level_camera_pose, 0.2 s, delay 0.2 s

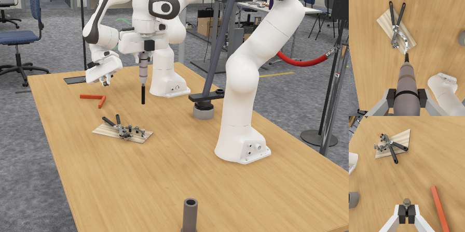R -304 642 1807, 26 68 -69, -83 52 19, 4. L -102 422 1477, -1 100 2, 83 0 56, 32. Camera 1522, 1 41 91, 100 -4 0
R424660702526568431417552519004 L474606619499600502583500556032

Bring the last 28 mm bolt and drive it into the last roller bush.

R439660679533548419412546491000 L474605619499600502583500556000
